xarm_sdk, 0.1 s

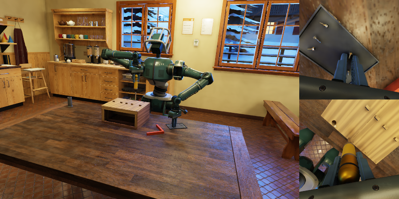R 317 -102 1081, 0 0 -100, 81 -59 0, 31. L 401 266 775, 0 0 -100, 90 -44 0, 10. Base. Camera 1799 502 1369, -92 -29 -27, -32 95 5
right.set_servo_cartesian([317.1, -101.5, 1081.2, 180.0, -0.1, 53.8])
right.set_gripper_position(239)
left.set_servo_cartesian([400.9, 266.4, 775.0, -180.0, -0.2, 63.8])
left.set_gripper_position(81)
base.move(0.0, 0.0, 0.0)

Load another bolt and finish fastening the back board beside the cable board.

right.set_servo_cartesian([317.1, -101.5, 1076.3, 180.1, 0.0, 53.8])
right.set_gripper_position(2)
left.set_servo_cartesian([401.0, 266.3, 774.3, -180.0, -0.2, 63.8])
base.move(-0.1, -0.2, 0.0)
